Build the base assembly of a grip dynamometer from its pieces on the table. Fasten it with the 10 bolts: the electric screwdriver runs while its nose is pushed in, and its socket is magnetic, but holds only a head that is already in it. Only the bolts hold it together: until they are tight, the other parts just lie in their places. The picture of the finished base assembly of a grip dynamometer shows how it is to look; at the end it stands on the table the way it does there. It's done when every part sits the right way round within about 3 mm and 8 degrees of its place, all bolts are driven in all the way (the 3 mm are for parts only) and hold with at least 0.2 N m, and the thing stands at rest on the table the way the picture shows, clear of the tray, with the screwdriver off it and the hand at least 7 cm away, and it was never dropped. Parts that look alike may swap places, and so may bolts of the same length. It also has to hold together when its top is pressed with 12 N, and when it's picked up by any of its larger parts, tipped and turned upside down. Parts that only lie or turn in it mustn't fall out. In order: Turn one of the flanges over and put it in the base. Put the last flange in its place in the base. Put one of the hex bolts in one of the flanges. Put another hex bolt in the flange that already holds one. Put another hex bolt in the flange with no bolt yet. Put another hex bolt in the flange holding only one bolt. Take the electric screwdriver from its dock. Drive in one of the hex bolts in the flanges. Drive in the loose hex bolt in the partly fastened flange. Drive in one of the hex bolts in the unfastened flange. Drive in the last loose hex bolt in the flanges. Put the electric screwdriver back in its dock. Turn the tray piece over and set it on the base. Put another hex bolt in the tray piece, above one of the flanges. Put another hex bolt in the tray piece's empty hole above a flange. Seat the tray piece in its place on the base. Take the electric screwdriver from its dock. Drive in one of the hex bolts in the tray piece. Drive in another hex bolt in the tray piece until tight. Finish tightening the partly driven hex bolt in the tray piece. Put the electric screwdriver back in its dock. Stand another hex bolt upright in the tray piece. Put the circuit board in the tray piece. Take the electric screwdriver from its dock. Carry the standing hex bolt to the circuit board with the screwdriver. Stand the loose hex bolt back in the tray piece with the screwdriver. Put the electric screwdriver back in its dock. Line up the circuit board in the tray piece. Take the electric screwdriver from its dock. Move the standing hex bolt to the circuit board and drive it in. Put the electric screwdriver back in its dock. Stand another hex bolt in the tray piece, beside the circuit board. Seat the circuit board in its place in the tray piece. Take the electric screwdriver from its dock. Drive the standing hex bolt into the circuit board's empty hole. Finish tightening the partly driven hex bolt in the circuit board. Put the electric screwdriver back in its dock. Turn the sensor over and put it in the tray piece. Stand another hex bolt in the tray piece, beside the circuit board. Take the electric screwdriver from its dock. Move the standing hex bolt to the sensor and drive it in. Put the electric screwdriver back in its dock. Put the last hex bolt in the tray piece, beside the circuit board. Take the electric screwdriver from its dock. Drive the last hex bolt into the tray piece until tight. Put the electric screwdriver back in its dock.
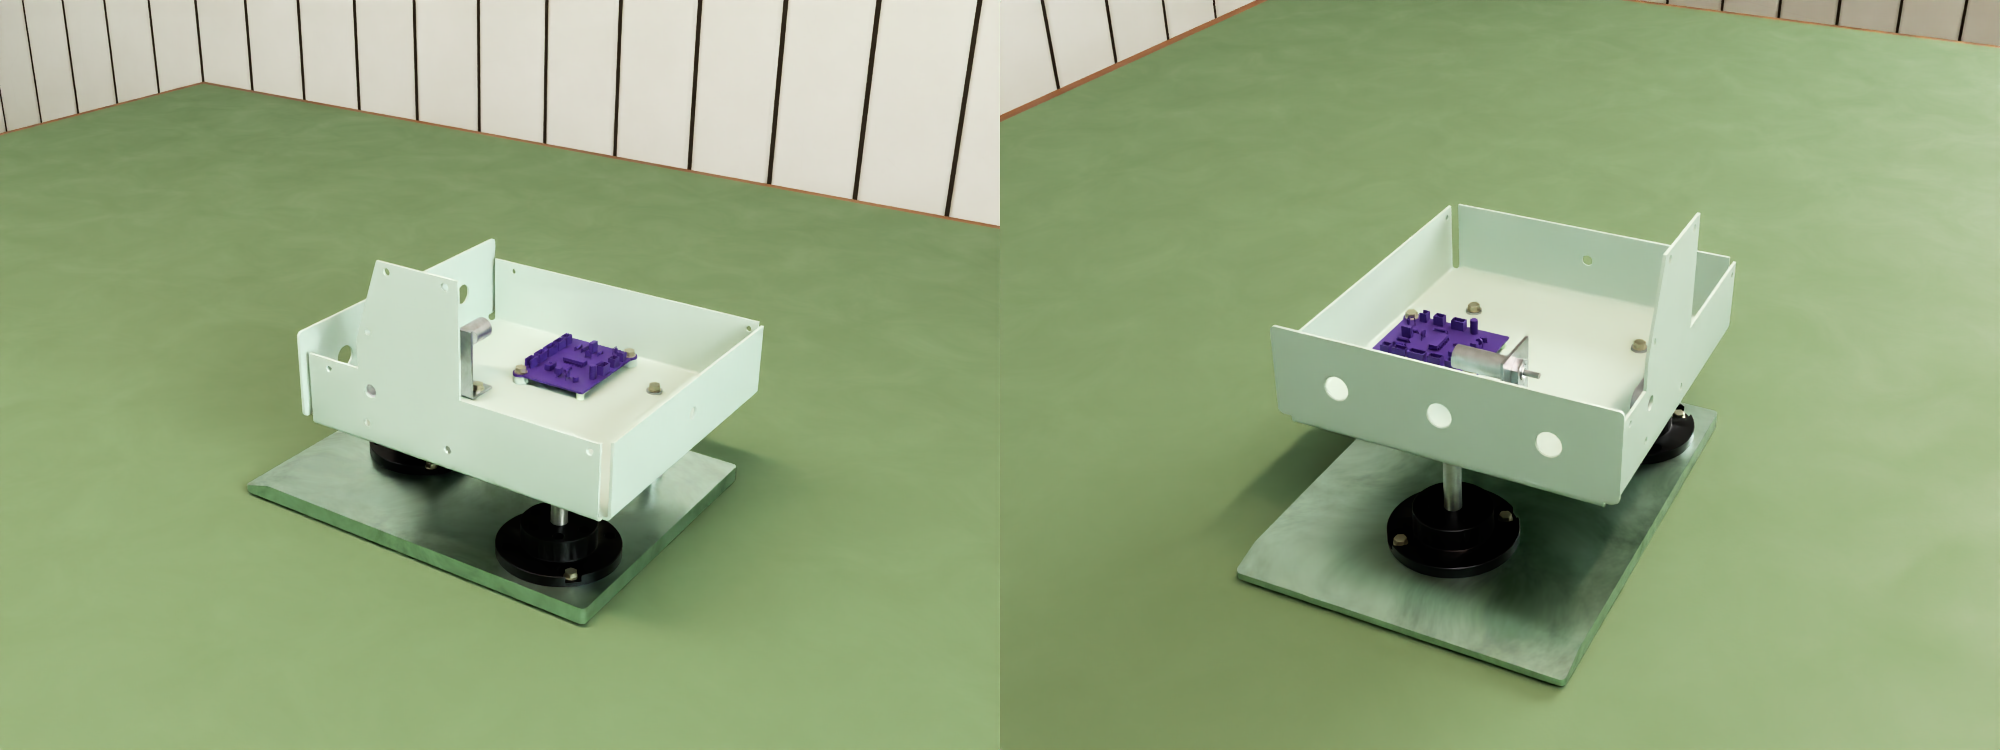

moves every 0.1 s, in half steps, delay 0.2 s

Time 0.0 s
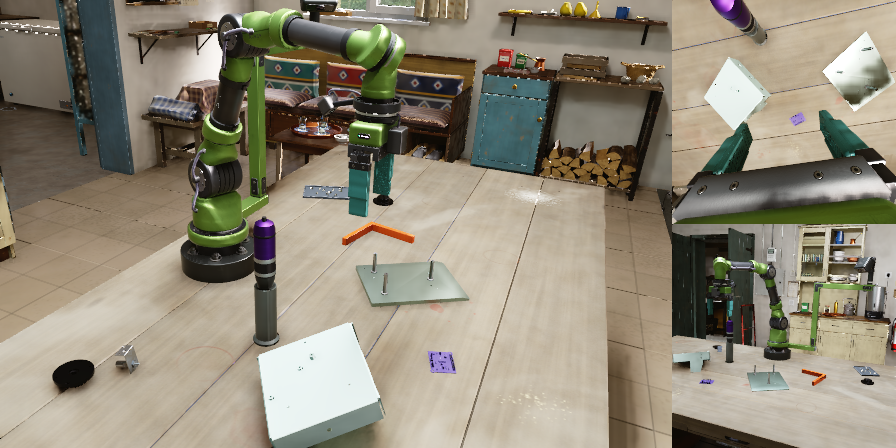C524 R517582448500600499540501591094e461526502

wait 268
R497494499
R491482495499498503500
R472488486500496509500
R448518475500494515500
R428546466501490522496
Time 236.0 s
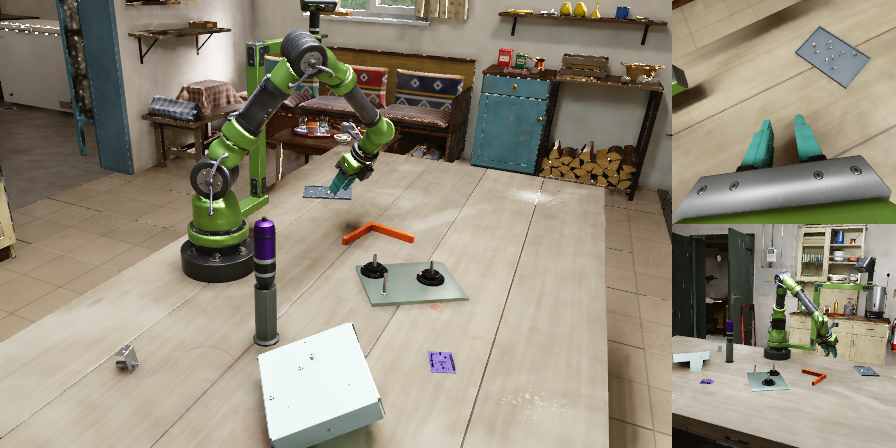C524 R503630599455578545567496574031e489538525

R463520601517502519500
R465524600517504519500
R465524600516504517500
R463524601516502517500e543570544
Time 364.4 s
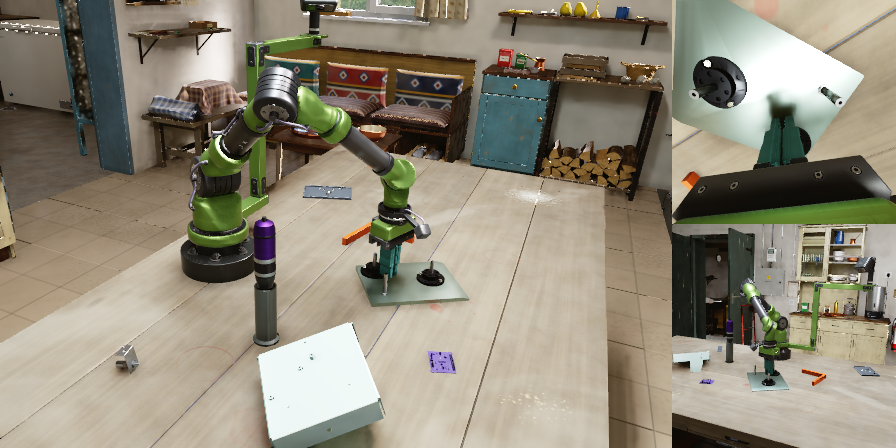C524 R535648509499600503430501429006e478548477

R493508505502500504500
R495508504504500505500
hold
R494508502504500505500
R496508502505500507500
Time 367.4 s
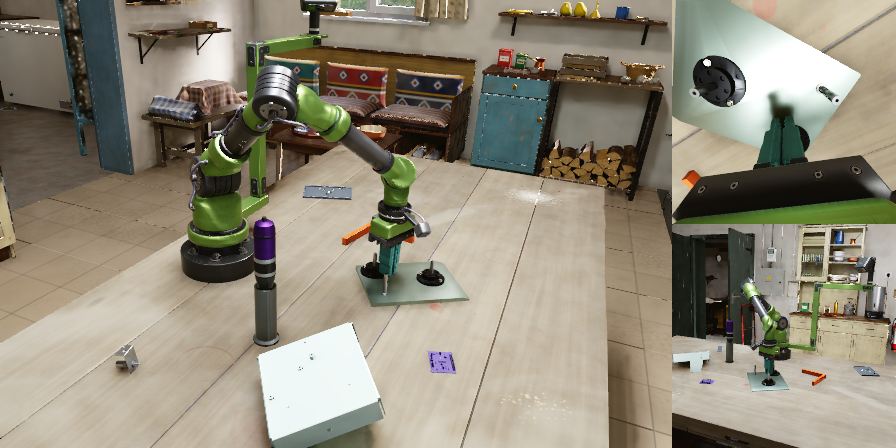C524 R534647509498600503429501429006e477547477

R500504500
R500504500
R500504500
hold
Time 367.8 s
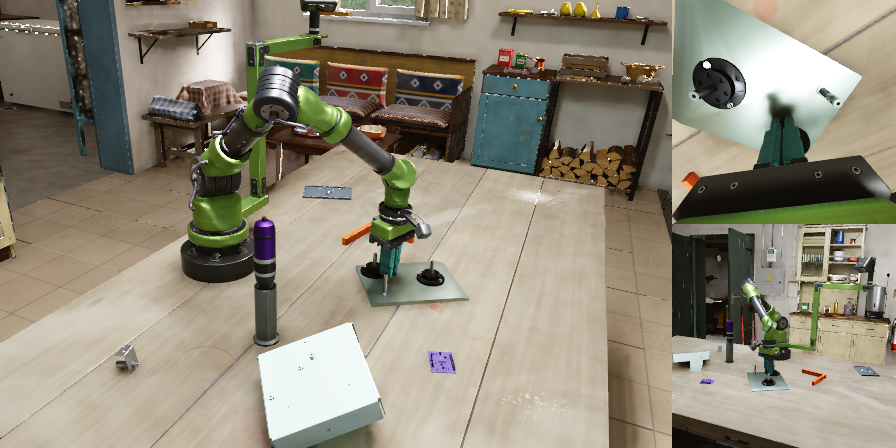C524 R534648509498600503429501429006e478547477

hold
hold
hold
hold
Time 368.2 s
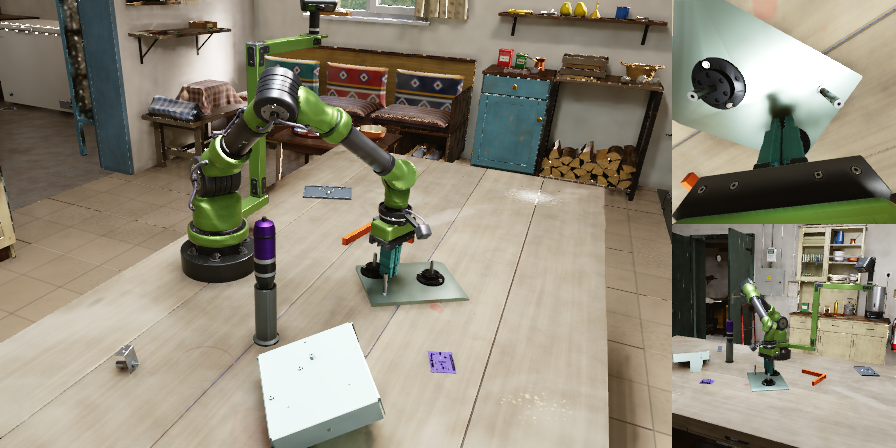C524 R534648509498600503430501429006e478548477

hold
hold
hold
hold
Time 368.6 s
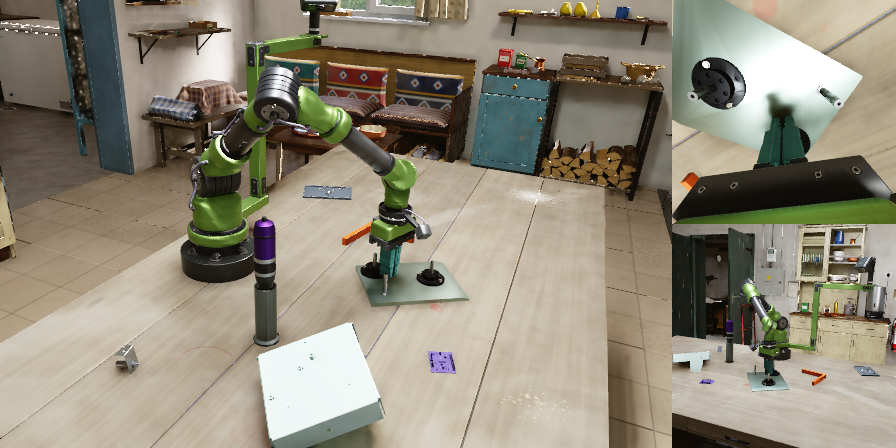C524 R534648509498600503430501429006e478548477

hold
R498502501
hold
hold
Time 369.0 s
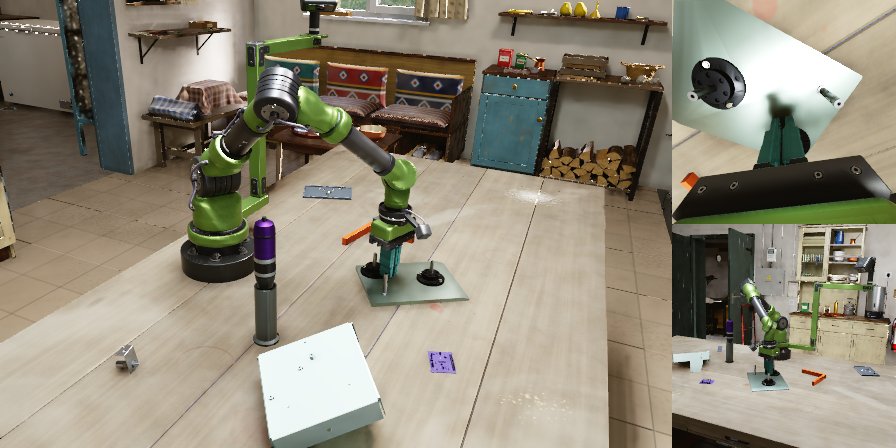C524 R534648509498600503429501429006e478548477

R497504503
hold
R495504504
hold
R496504502503500503500
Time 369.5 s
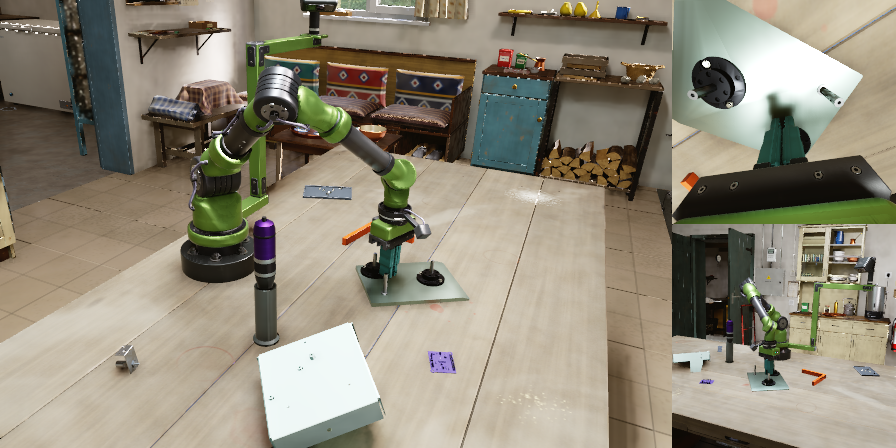C524 R534648509499600502429501429006e478547477

R496506502
R498506501503500503500
R500506500504500505500
R499506498504500505500
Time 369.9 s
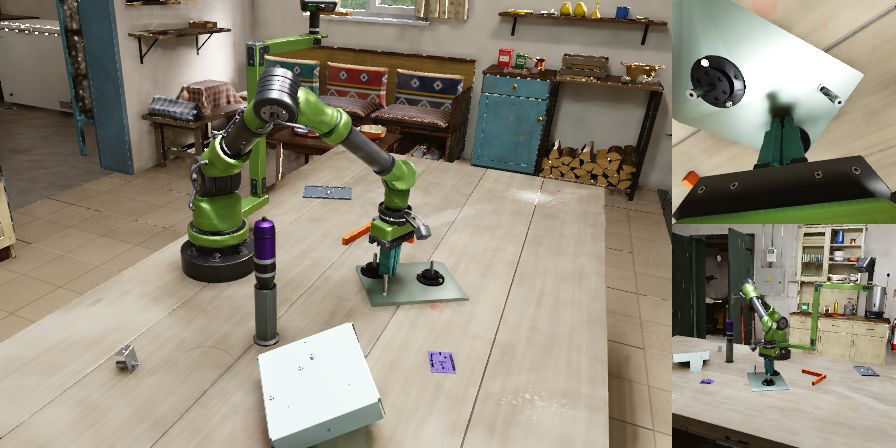C524 R534648509497600505429501429006e478548477

R501506497503500503500
hold
hold
hold
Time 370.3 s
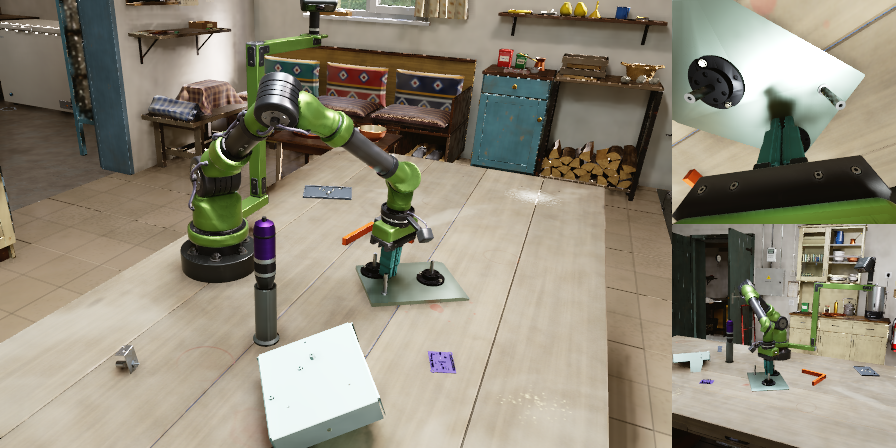C524 R534648509494600507429501429006e479549476

hold
hold
hold
hold
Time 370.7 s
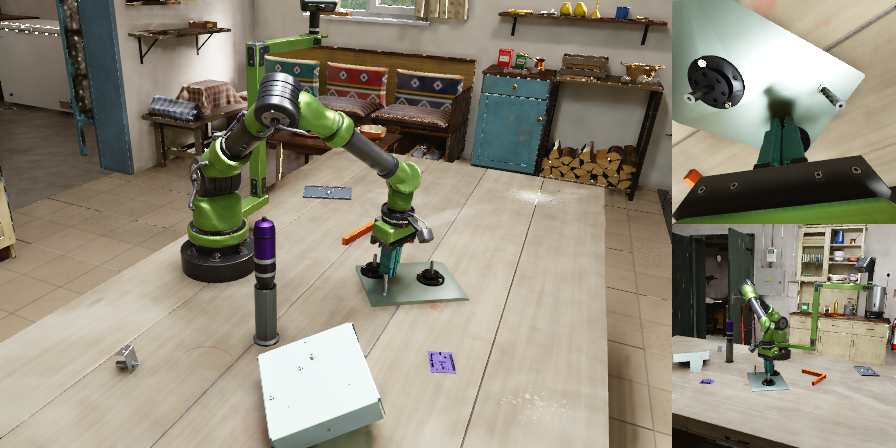C524 R534648509494600507429501429006e479549476

hold
R499504498496500495500
R498504501492500492500
R498504501493500494500
R496504502
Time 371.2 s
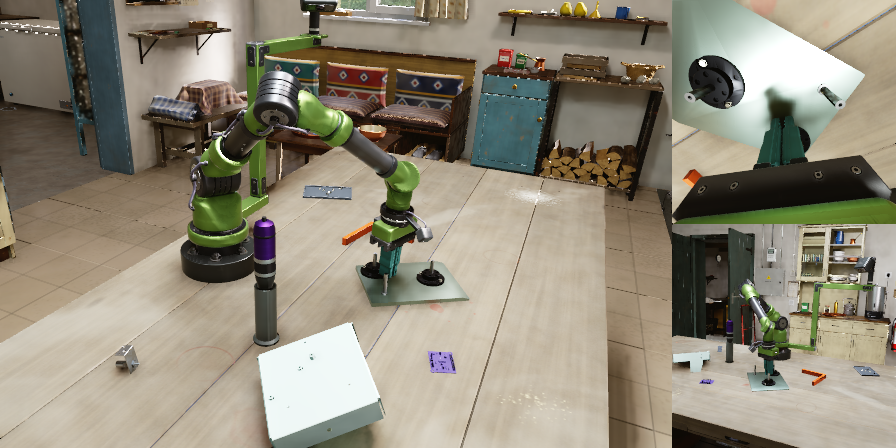C524 R534648509497600505429501429006e478548477

R496504502497500499500
hold
R496504502501500502500
R496506502503500503500
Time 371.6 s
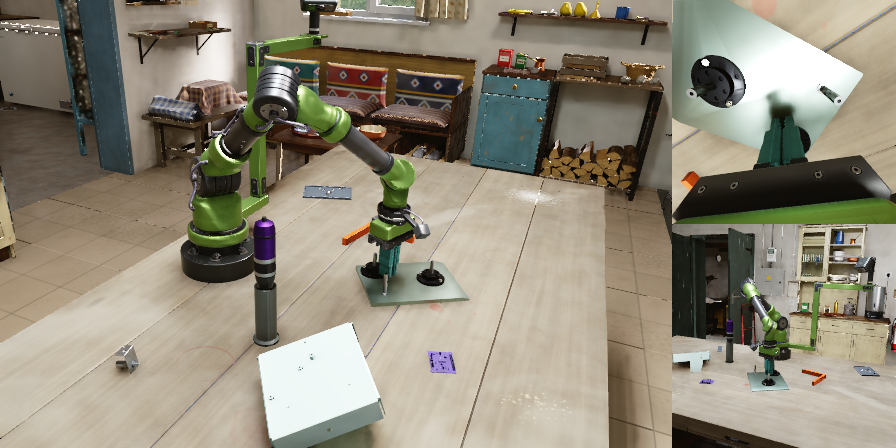C524 R534648509499600502429501429006e478547478

R498506501504500505500
R498506501504500505500
R497508499504500505500
R499508498
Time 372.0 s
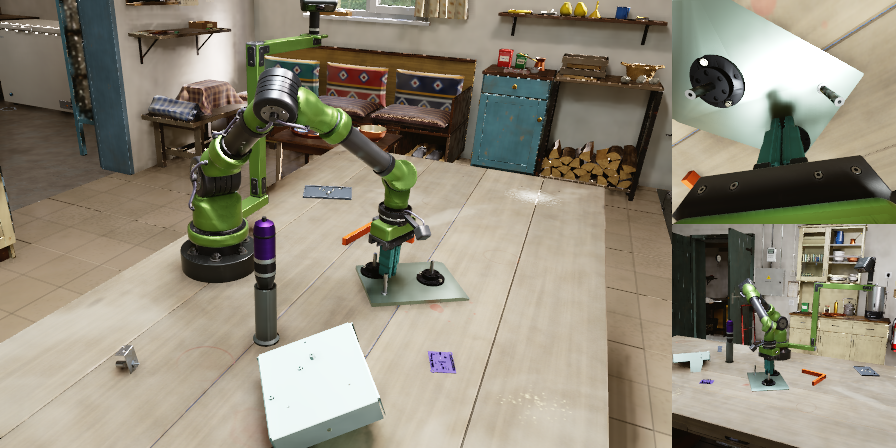C524 R534648509496600505429501429006e478548477

R499508498501500502500
hold
hold
R499506498500500500500
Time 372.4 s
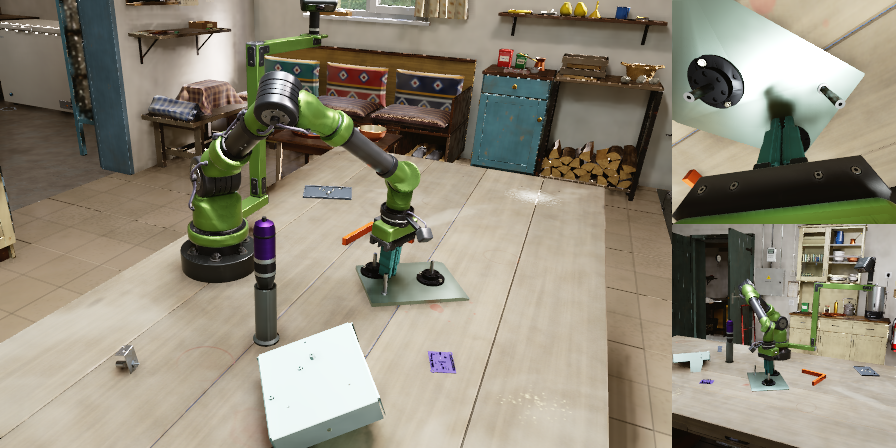C524 R534648509495600506429501429006e478549476

hold
hold
hold
hold
hold
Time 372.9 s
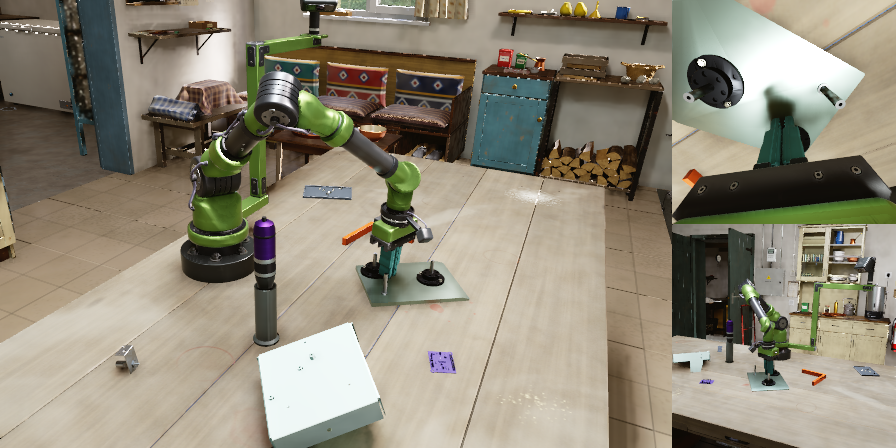C524 R534648509495600507429501429006e478549476

hold
R499502498497500497500
R499496498492500492500
R502494499
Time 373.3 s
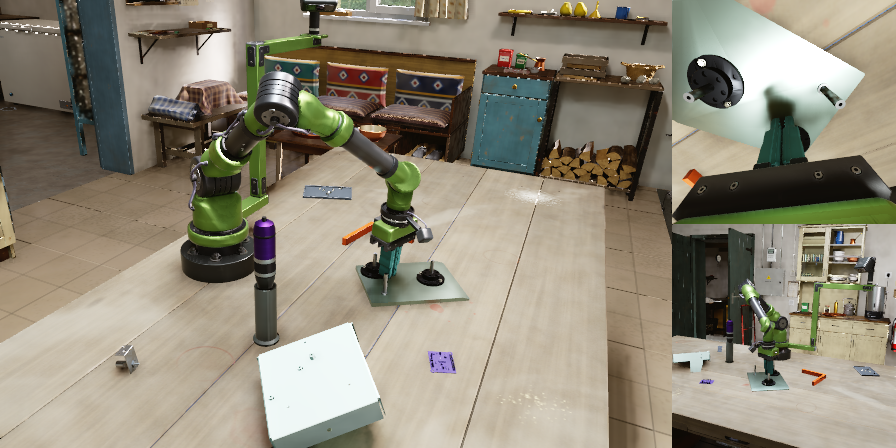C524 R534648509495600506429501429006e478549476

R503496501497500497500
hold
hold
hold
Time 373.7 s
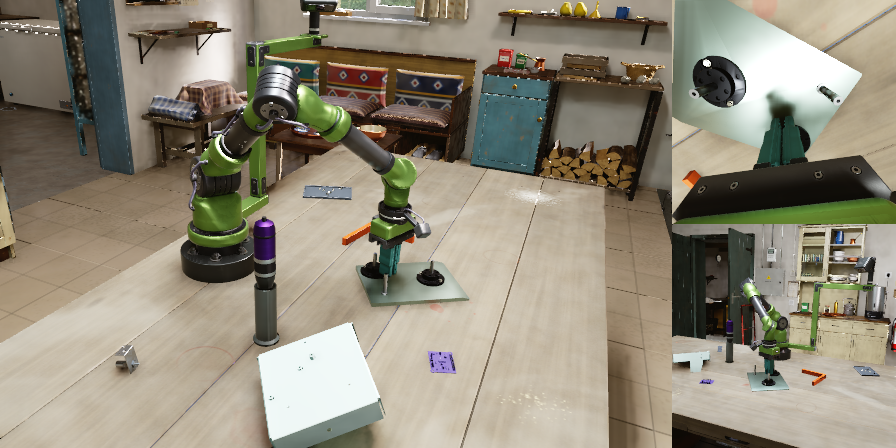C524 R534647509498600503429501429006e478547478

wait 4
R502498499
R506496499
R504500500
R502506499
R500508500
hold
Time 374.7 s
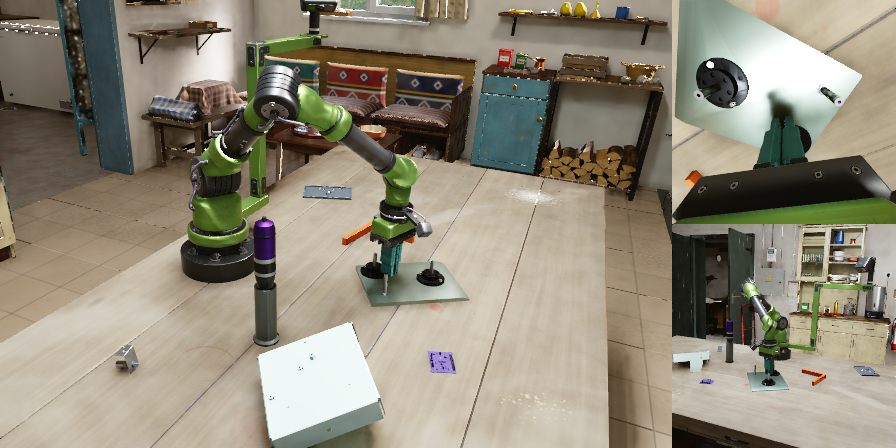C524 R535647509498600503429501429006e478547478

R500504500
hold
hold
hold
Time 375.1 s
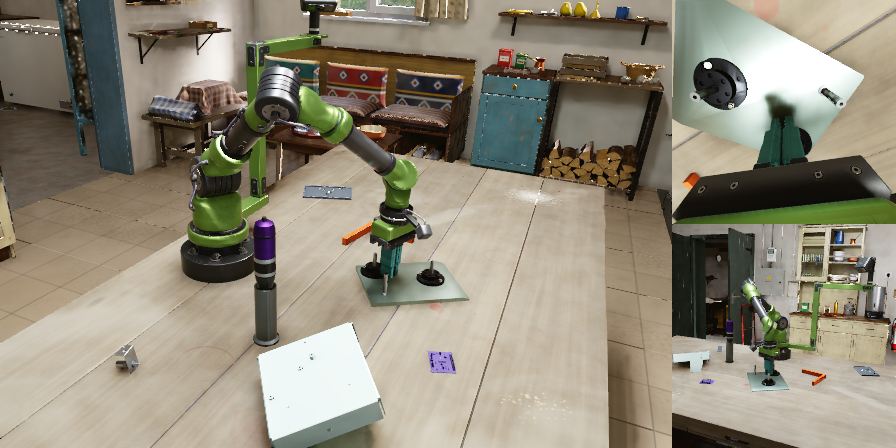C524 R535648509498600503429501429006e478548478

hold
hold
hold
hold
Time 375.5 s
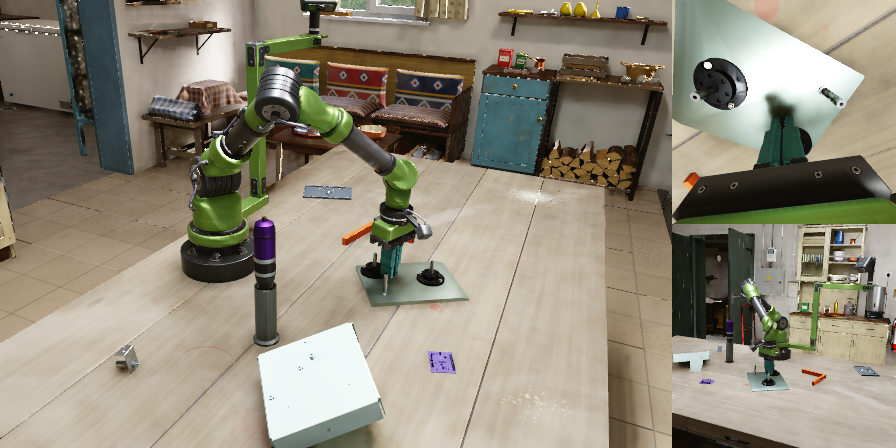C524 R535648509498600503429501429006e478548478

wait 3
R498504501
hold
R496504502
R497504503
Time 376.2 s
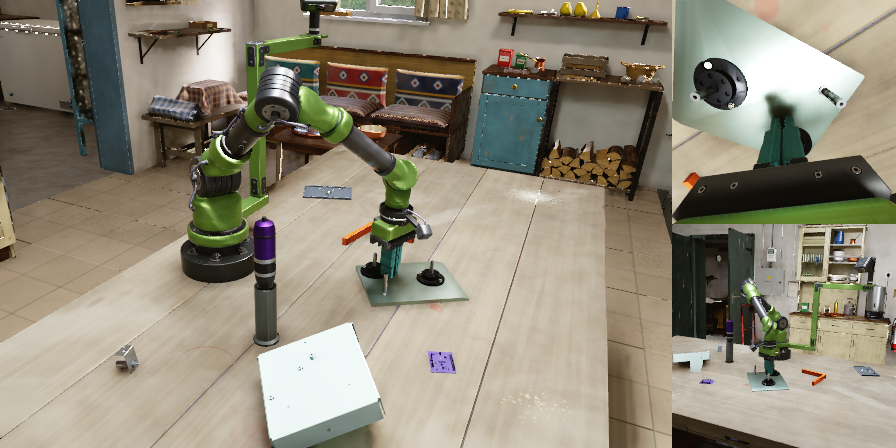C524 R535648509498600503429501429006e478547478

hold
R495504504
hold
hold
R497506503503498503500
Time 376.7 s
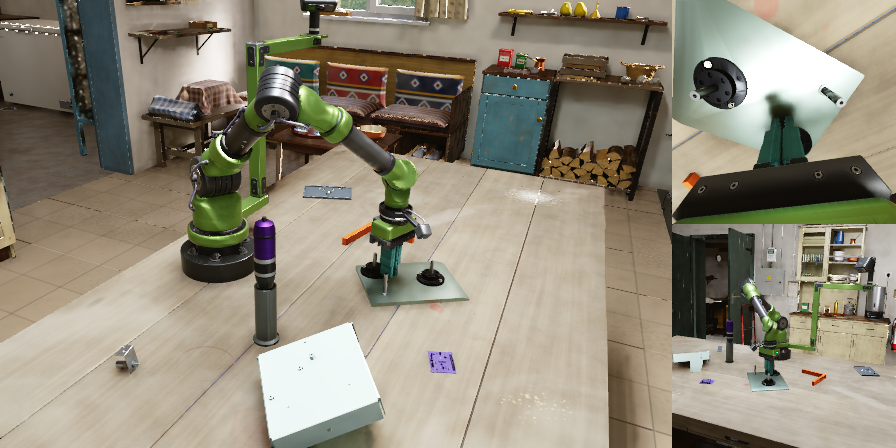C524 R535648509499600503429501429006e478547478

R496506502504498505500
R496506502504500505500
R498506501504500505500
R500506500504500505500
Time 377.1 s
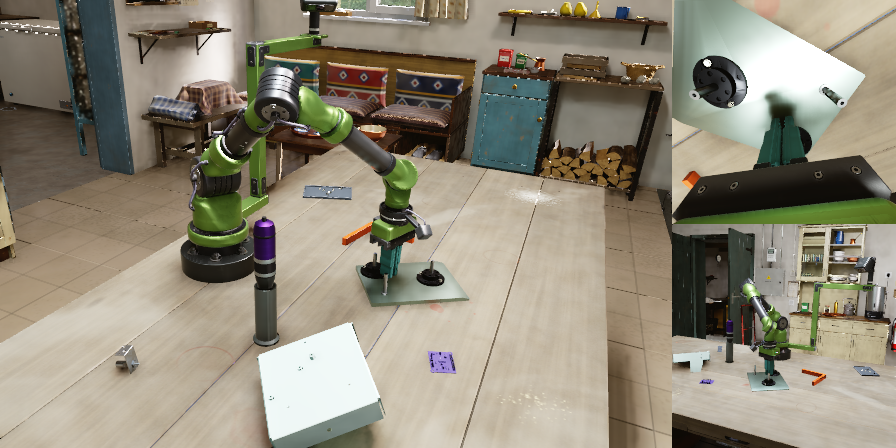C524 R535648509497600505430501429006e479548477

hold
hold
hold
hold
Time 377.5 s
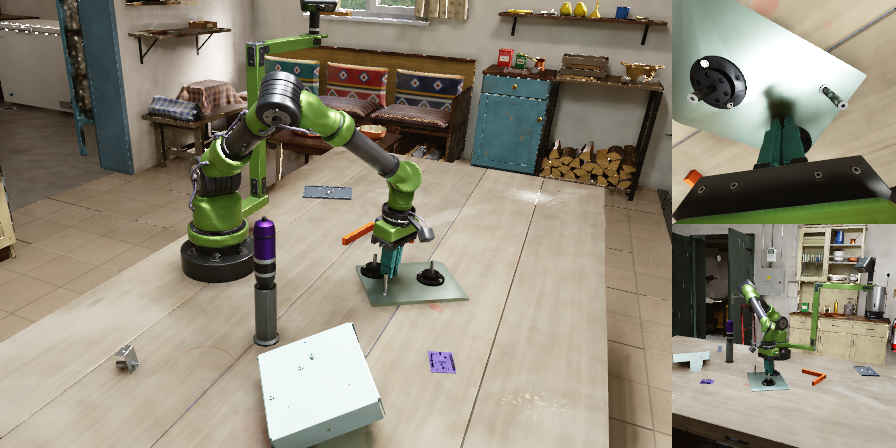C524 R535648509495600506429501429006e479549476

hold
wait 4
R498504501496500495500e497500499
R496504502492500492500
hold
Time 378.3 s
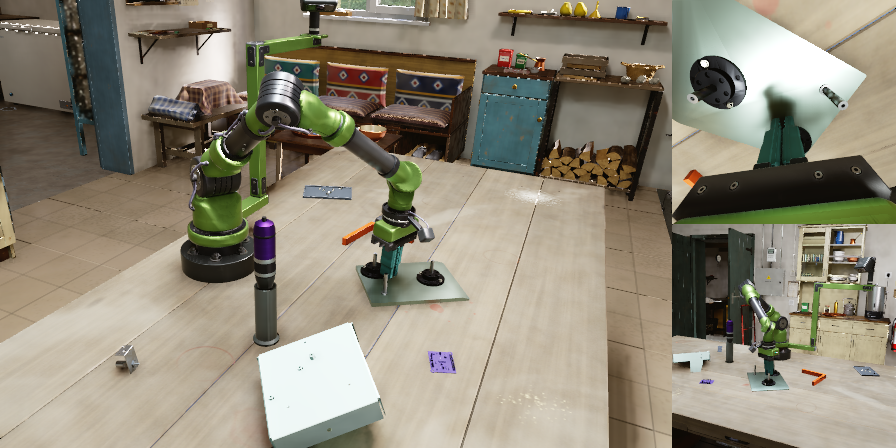C524 R535648509497600504429501429006e479549476

R497504503
R497504503500500500500
R497504503
hold
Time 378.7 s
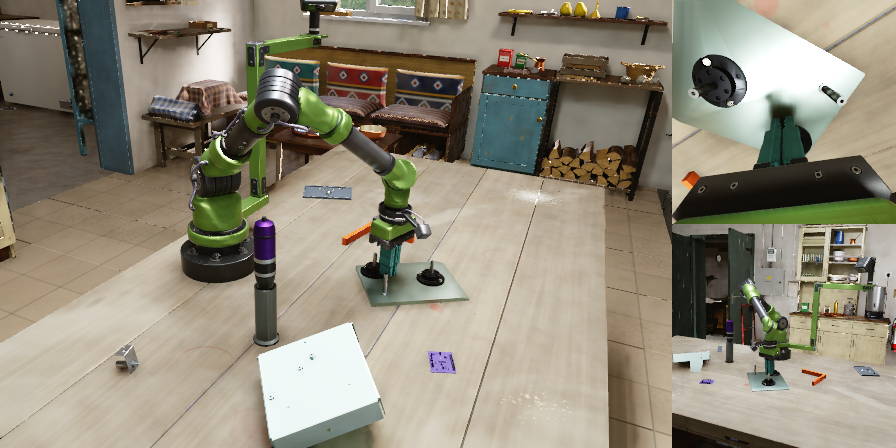C524 R534648510498600503429501429006e478548477

R498502501503500503500
R500502500
R500502500504500505500
R502502499
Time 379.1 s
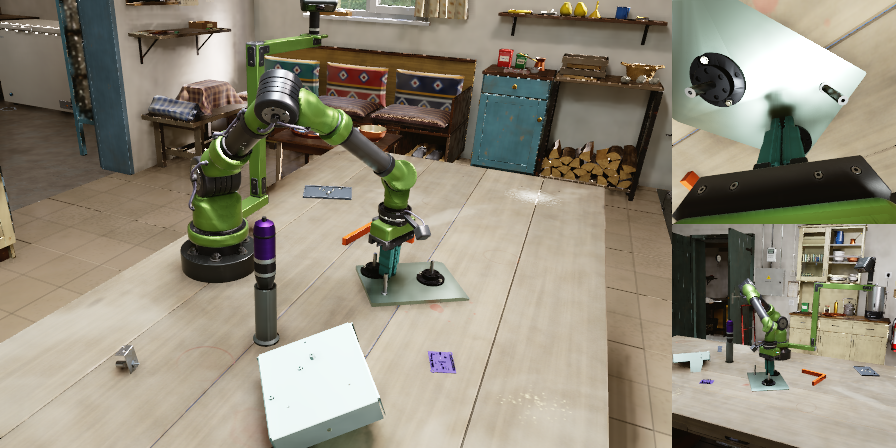C524 R534648510497600504430501429006e479549476

R502502499503500503500
hold
hold
hold
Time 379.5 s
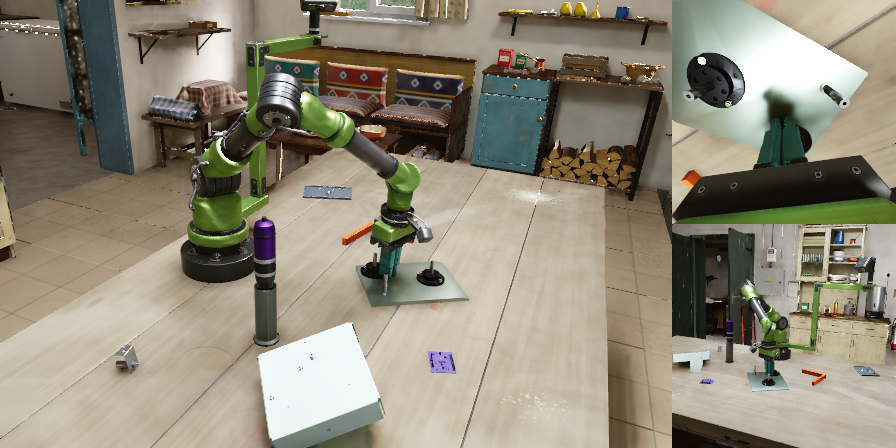C524 R534649510494600506429501429006e479550476

hold
hold
hold
hold
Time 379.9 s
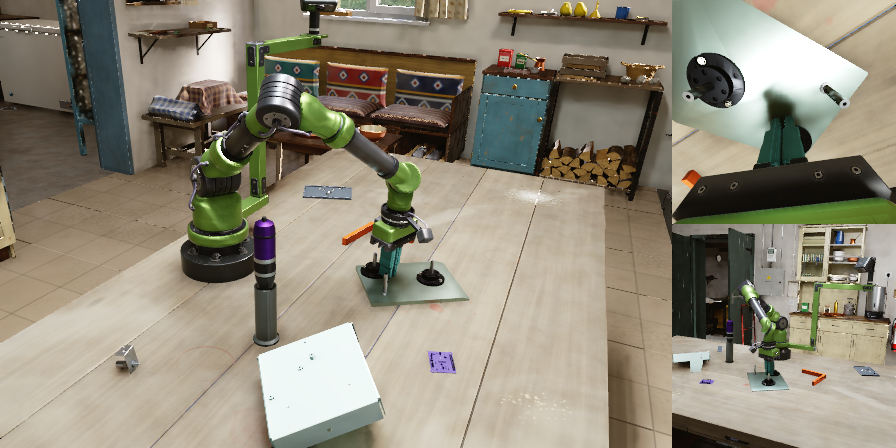C524 R534649510494600506429501429006e479550476

hold
R502502499500500500500
R502502499503500501500
R502504499506500504500
R502504499508500508500
